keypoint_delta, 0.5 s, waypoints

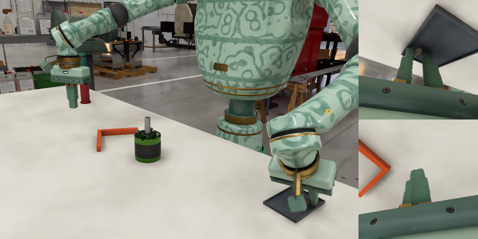R -334 265 888, 0 100 0, -96 0 26, 0. L 281 346 520, 42 82 38, -78 11 62, 17. Base. Camera 367, 1 33 94, 100 -3 0

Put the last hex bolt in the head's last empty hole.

R500500500 L499500501515498487489501507
